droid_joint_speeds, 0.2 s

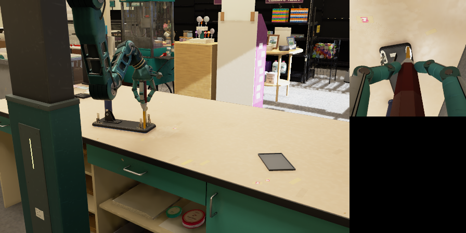R joints -21 8 117 -28 -95 -143, 441 87 160, 0 1 -100, -90 44 0, 25, tips 0 -21 152, 18 11 152, -17 10 152. Torso joints 728. Base. Camera -717 -969 543, 76 58 -28, 60 -80 -1

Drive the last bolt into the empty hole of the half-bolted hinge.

[0.01, 0.02, -0.02, 0.01, 0.00, -0.01, 0.93, 0.000, 0.000, 0.000, 0.000, 0.000, 0.000, 0.000, 0.000, 0.000, 0.000, 0.000, 0.000, 0.00]
